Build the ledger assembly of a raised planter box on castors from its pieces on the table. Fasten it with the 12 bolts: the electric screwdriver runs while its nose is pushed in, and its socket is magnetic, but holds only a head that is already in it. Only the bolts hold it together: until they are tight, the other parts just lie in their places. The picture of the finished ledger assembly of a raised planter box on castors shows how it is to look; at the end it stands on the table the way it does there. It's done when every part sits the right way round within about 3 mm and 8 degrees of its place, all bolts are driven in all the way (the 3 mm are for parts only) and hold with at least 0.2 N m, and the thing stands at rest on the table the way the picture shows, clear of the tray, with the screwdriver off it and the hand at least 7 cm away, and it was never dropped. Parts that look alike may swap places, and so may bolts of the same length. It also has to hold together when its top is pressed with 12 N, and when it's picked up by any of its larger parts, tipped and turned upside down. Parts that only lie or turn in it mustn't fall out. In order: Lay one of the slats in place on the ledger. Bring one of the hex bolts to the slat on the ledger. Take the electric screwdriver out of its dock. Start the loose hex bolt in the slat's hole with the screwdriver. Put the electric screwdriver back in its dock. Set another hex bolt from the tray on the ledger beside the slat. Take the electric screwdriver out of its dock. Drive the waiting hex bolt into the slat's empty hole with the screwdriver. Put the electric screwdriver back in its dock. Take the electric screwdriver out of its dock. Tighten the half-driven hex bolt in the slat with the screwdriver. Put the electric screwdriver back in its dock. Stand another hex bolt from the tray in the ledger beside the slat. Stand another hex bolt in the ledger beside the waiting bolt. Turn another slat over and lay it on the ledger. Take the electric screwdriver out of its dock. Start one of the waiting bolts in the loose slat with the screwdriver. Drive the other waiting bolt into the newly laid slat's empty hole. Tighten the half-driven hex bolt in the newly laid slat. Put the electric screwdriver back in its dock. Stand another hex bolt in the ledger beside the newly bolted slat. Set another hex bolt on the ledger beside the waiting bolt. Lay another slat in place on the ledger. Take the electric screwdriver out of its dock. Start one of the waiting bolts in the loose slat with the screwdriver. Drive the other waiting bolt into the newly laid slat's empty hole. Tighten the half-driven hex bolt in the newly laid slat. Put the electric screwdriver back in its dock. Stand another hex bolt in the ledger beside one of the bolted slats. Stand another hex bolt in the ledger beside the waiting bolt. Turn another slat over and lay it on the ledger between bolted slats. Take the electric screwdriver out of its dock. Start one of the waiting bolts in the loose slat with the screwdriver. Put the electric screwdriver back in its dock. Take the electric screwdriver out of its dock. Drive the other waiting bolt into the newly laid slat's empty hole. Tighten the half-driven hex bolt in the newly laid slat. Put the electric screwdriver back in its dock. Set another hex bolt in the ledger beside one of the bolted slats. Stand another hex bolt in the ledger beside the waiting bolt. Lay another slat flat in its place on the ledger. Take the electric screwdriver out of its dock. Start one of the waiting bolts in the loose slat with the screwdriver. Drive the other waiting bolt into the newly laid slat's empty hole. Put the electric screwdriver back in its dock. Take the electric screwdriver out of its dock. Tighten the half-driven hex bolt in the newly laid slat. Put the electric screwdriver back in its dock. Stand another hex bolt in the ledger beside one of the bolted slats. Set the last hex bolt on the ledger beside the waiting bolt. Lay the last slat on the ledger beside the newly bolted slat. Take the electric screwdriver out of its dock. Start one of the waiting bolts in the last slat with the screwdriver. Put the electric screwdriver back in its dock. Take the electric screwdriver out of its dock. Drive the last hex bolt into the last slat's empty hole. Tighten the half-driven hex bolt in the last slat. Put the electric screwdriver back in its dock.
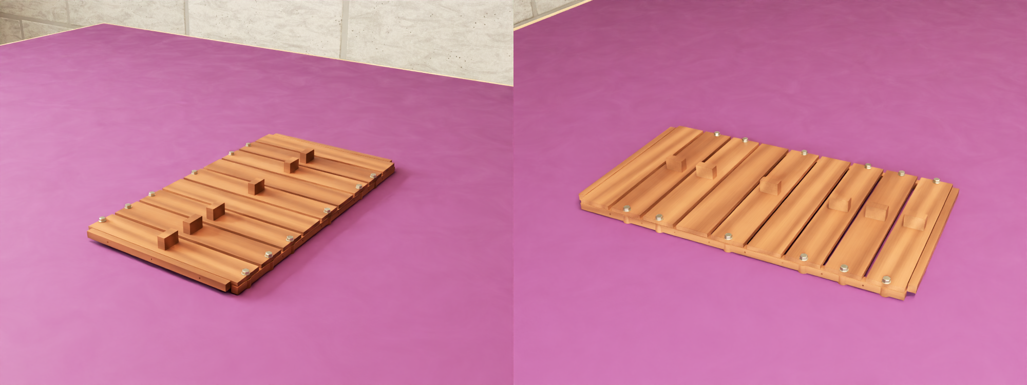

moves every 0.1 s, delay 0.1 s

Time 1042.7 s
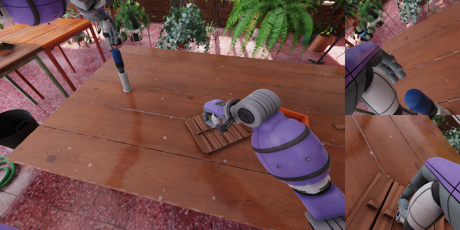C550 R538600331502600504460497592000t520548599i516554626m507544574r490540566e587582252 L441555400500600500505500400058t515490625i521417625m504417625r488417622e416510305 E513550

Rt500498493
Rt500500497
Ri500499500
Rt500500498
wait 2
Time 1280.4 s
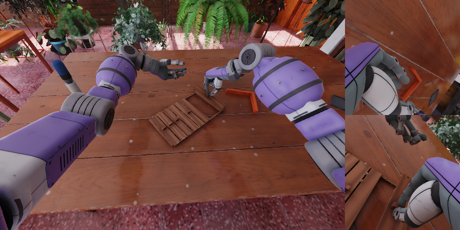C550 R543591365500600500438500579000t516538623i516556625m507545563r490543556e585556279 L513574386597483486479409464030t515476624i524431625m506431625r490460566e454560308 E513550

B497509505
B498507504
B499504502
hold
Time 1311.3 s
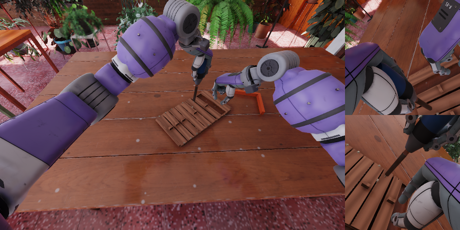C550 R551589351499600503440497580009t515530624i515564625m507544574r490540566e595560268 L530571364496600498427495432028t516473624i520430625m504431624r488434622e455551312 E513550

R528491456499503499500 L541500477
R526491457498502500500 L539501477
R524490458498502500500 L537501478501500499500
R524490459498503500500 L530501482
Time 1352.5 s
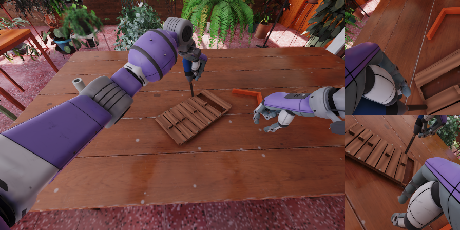C550 R572580316500600501447500585009t515530624i515564625m507544574r490540566e620551233 L528583380499600497426497433000t513441616i521454622m503450623r487451621e465552311 E513550

hold
hold
hold
hold
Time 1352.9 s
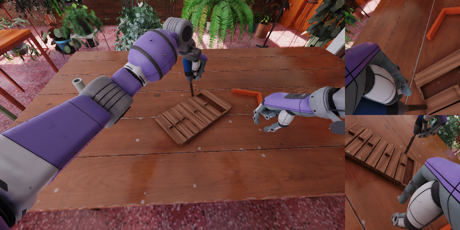C550 R572580316500600501447500585009t515530624i515564625m507544574r490540566e620551233 L528583380499600497426497433000t514440616i521454622m503450623r487451621e465552311 E513550

hold
hold
hold
hold
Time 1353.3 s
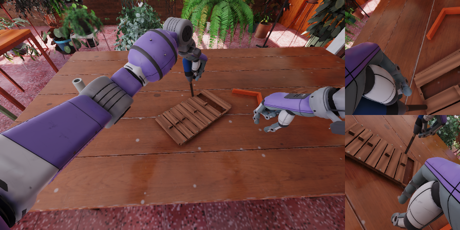C550 R572580316500600501447500585009t515530624i515564625m507544574r490540566e620551233 L528583380499600497426497433000t514440616i521454622m503450623r487451621e465552311 E513550

hold
hold
hold
hold
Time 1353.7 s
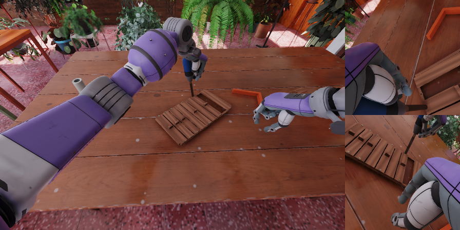C550 R572580316500600501447500585009t515530624i515564625m507544574r490540566e620551233 L528583380499600497426497433000t514440616i521454622m503450623r487451621e465552311 E513550

hold
hold
hold
hold
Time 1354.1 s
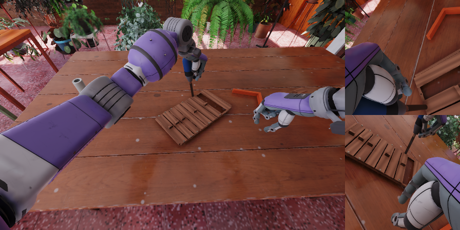C550 R572580316500600501447500585009t515530624i515564625m507544574r490540566e620551233 L528583380499600497426497433000t514440616i521454622m503450623r487451621e465552311 E513550

hold
hold
hold
hold
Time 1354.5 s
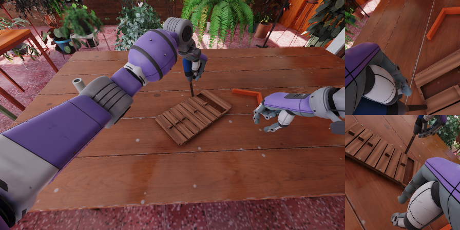C550 R572580316500600501447500585009t515530624i515564625m507544574r490540566e620551233 L528583380499600497426497433000t514440616i521454622m503450623r487451621e465552311 E513550

hold
hold
hold
hold
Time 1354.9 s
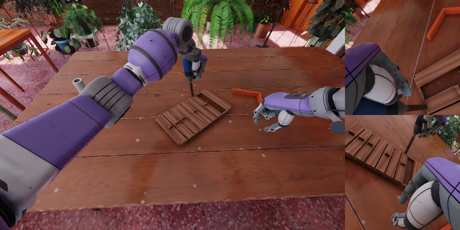C550 R572580316500600501447500585009t515530624i515564625m507544574r490540566e620551233 L528583380499600497426497433000t514440616i521454622m503450623r487451621e465552311 E513550

hold
hold
hold
hold
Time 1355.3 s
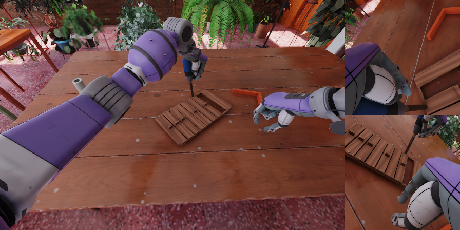C550 R572580316500600501447500585009t515530624i515564625m507544574r490540566e620551233 L528583380499600497426497433000t514440616i521454622m503450623r487451621e465552311 E513550

hold
hold
hold
hold
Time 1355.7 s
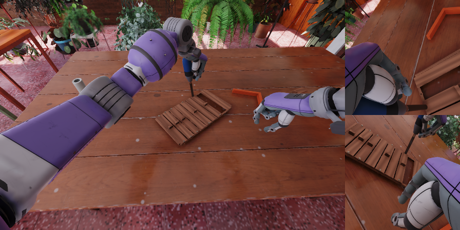C550 R572580316500600501447500585009t515530624i515564625m507544574r490540566e620551233 L528583380499600497426497433000t514440616i521454622m503450623r487451621e465552311 E513550

hold
hold
hold
hold
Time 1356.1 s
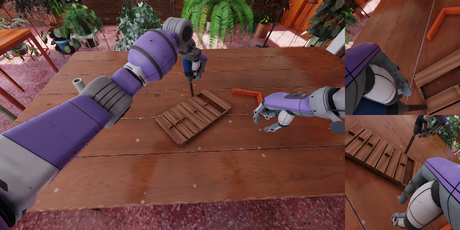C550 R572580316500600501447500585009t515530624i515564625m507544574r490540566e620551233 L528583380499600497426497433000t514440616i521454622m503450623r487451621e465552311 E513550

hold
hold
hold
hold
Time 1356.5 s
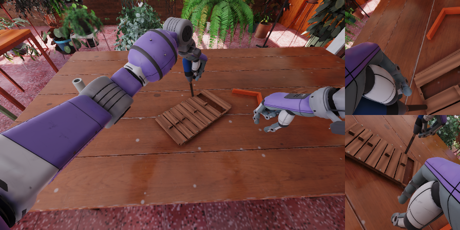C550 R572580316500600501447500585009t515530624i515564625m507544574r490540566e620551233 L528583380499600497426497433000t514440616i521454622m503450623r487451621e465552311 E513550

hold
hold
hold
hold
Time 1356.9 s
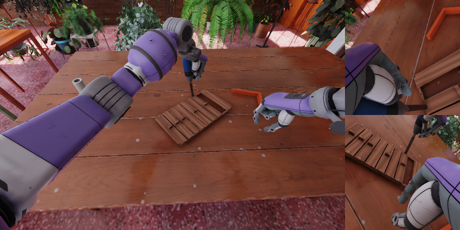C550 R572580316500600501447500585009t515530624i515564625m507544574r490540566e620551233 L528583380499600497426497433000t514440616i521454622m503450623r487451621e465552311 E513550

hold
hold
hold
hold
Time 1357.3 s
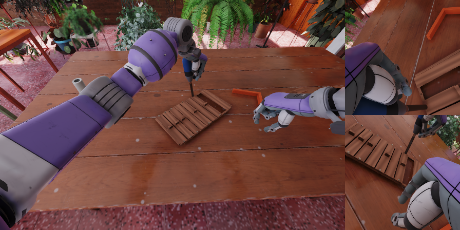C550 R572580316500600501447500585009t515530624i515564625m507544574r490540566e620551233 L528583380499600497426497433000t514440616i521454622m503450623r487451621e465552311 E513550

hold
hold
hold
hold
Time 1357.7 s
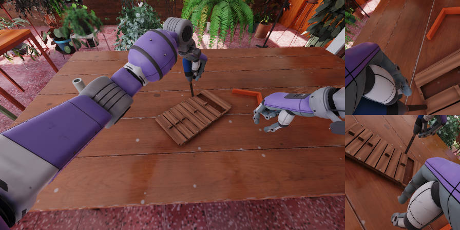C550 R572580316500600501447500585009t515530624i515564625m507544574r490540566e620551233 L528583380499600497426497433000t514440616i521454622m503450623r487451621e465552311 E513550

hold
hold
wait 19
L501499500
L502498500
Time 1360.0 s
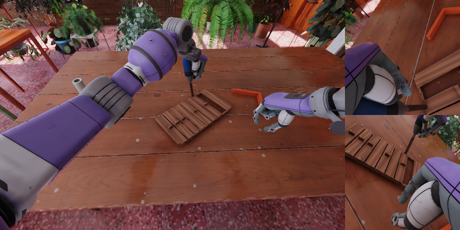C550 R572580316500600501447500585009t515530624i515564625m507544574r490540566e620551233 L528583380499600497426497433000t514440616i521454622m503450623r487451621e465552311 E513550

L502498500
L502498500
L503499500
L503499499
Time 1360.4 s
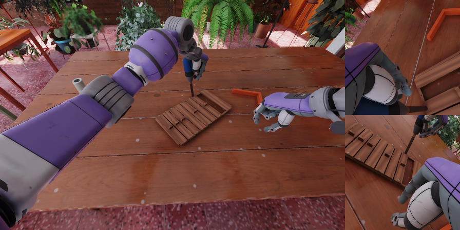C550 R572580316500600501447500585009t515530624i515564625m507544574r490540566e620551233 L529582380499600497426497433000t514440616i521454622m503450623r488452621e465551311 E513550

L503500499
L502499499
L502498499
L503497499
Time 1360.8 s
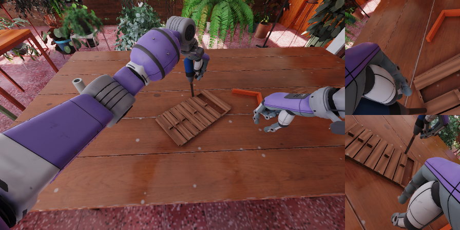C550 R572580316500600501447500585009t515530624i515564625m507544574r490540566e620551233 L530582379499600496426497433000t514440616i521454622m503450623r488453620e466551311 E513550

L503498500
L502499500
L502499500
hold
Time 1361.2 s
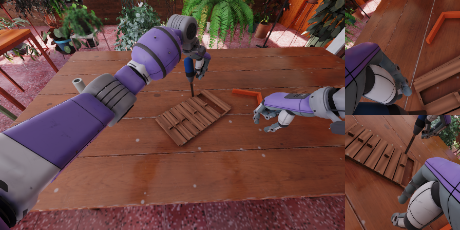C550 R572580316500600501447500585009t515530624i515564625m507544574r490540566e620551233 L531581379499600496426497433000t514440616i521454622m503450623r488453620e467550311 E513550

hold
hold
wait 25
Lt505488492i498512494m501506497r501501499
L502499499t506485490i498514493m502507497
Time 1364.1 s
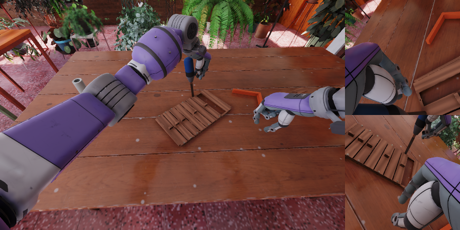C550 R572580316500600501447500585009t515530624i515564625m507544574r490540566e620551233 L532581379499600496426497433000t514440616i521454622m503450623r488453620e467550311 E513550

L504499498
L505498498t504494496i499508496m501503498r499497501
L504498498t502510504i499498500m500498500r499493502
Lt500527509i500486503m500489502r499489501
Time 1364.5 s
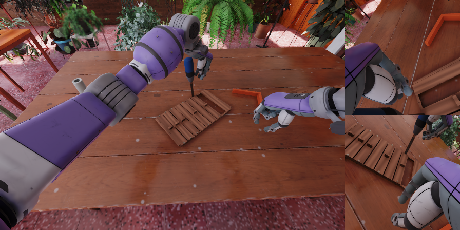C550 R572580316500600501447500585009t515530624i515564625m507544574r490540566e620551233 L533580378499600496426497433000t515440616i522454622m504450623r489453620e468550311 E513550

L501500499t500532509i499483503m500487502r500486501
L501500500i501483503
Li501482503m500488502r500490501
Lm500487504
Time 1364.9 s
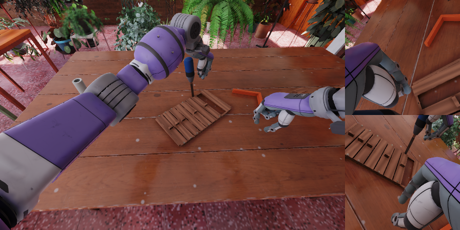C550 R572580316500600501447500585009t515530624i515564625m507544574r490540566e620551233 L534580378499600496426497433000t514442614i522451621m504447622r488438621e468550311 E513550

Li501483505m500487504
hold
Lt501530510
hold
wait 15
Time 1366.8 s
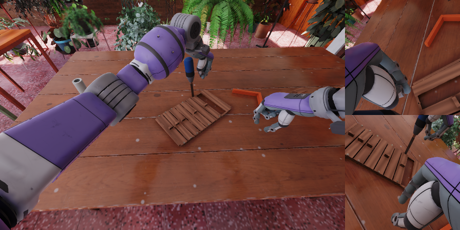C550 R572580316500600501447500585009t515530624i515564625m507544574r490540566e620551233 L534580378499600496426497433000t514444615i521451620m504441623r488433622e468550311 E513550

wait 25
Lt501527509i501485505m500494502r500503500
Lt501532509i501480505m500489502r500497500
Lt501537509i501477505m500484502r500492500
Lt501536510m500484503
Li499488501
hold
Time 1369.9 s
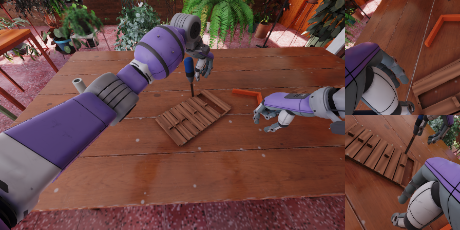C550 R572580316500600501447500585009t515530624i515564625m507544574r490540566e620551233 L534580378499600496426497433032t515476624i522431625m503428625r488427622e468550311 E513550

hold
hold
Lt500502500i500499500m501498500r500498500
Lt500507500i500493500m501493500r500493500
Lt500508500i500492500m500492500r500492500
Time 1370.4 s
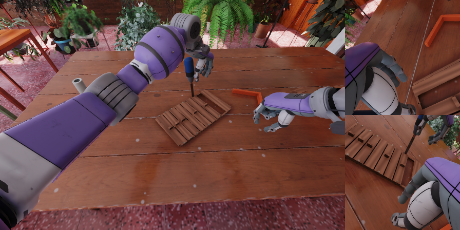C550 R572580316500600501447500585009t515530624i515564625m507544574r490540566e620551233 L534580378499600496426497433042t515481624i521425625m504425625r488424622e468550311 E513550

hold
Lm500498500
hold
L500498500
L499491500
